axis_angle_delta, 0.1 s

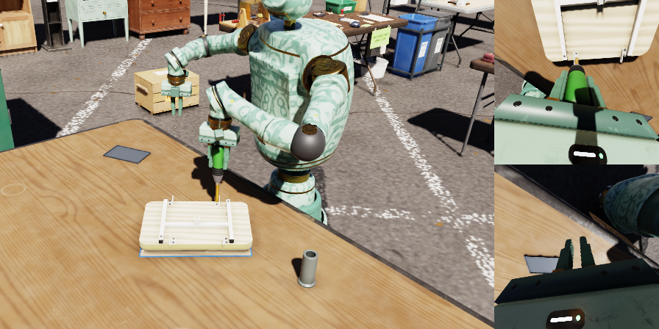R 349 -333 131, -1 0 -100, -87 50 0, 14. L 413 194 174, 1 0 -100, 77 -64 0, 33. Base. Camera 963 1350 849, -43 -77 -47, -89 46 6

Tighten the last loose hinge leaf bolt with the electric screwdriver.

right position: 0.0 0.0 0.0
left position: 0.0 0.0 -0.3; rotation: -0.89 -0.34 -0.29 0.2; gripper: 2.3
base: 0.0 0.0 0.0
